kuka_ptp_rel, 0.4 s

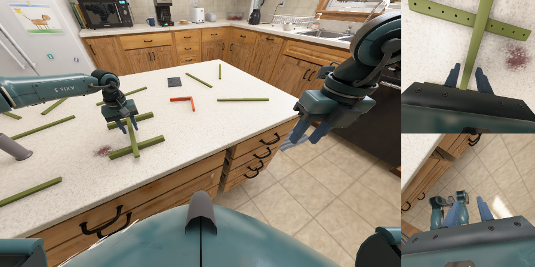R joints 121 67 -102 125 -70 97 58, 345 -265 179, 0 0 -100, 0 -100 0, 40. L joints 102 47 -113 83 -80 77 -119, 529 302 38, 0 0 -100, -47 88 0, 36. Torso joints 258. Base. Head 0 45. Camera 111 0 428, 71 0 -71, 0 -100 0

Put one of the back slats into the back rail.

R: PTP_REL {A1 0.09, A2 -0.09, A3 0.07, A4 -0.10, A5 0.13, A6 0.11, A7 0.01}
L: PTP_REL {A1 4.53, A2 0.16, A3 0.00, A4 0.20, A5 2.38, A6 3.75, A7 -0.89}
L: GRIP(40.2)
SET_torso({t1 -1.0})
